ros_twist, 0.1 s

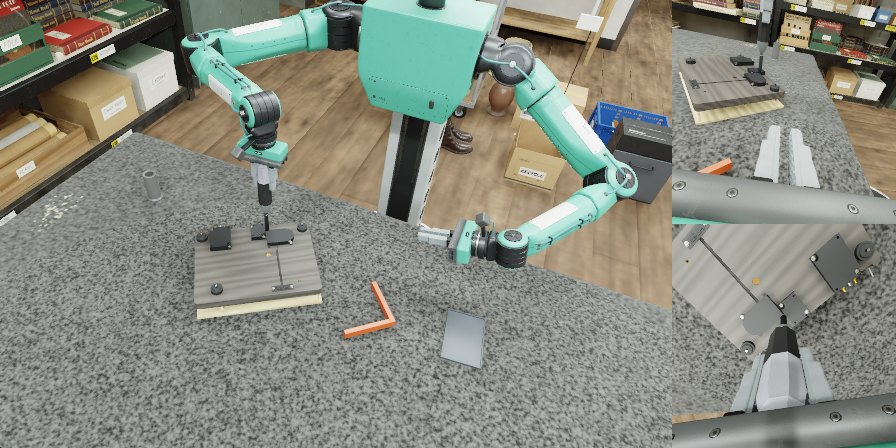R 567 -225 993, 0 0 -100, 9 -100 0, 32. L 492 182 928, 0 -98 -22, -100 0 0, 9. Base. Camera 1359 272 1751, -67 -25 -69, -40 91 6

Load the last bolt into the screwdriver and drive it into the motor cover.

right_twist: {linear: {x: 0.001, y: -0.003, z: 0.021}, angular: {x: 0.00, y: 0.00, z: 0.00}}
right_gripper: {position: 0.022}
left_twist: {linear: {x: 0.000, y: 0.000, z: 0.000}, angular: {x: 0.00, y: 0.00, z: 0.00}}
left_gripper: {position: 0.010}
cmd_vel: {linear: {x: 0.000, y: 0.000}, angular: {z: 0.00}}
